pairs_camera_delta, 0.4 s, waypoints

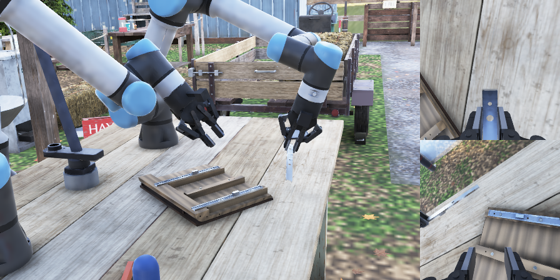R 5 -14 1212, 64 75 14, -59 60 -53, 34. L 237 9 1339, -25 85 47, 95 31 -4, 16. Camera 524, -5 -95 -30

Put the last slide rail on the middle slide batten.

R: position x=-39 y=-19 z=+49 rotation rx=-6.5 ry=+4.1 rz=-28.9 | L: position x=-55 y=-36 z=-14 rotation rx=+12.0 ry=-18.0 rz=+22.2 grip=-16
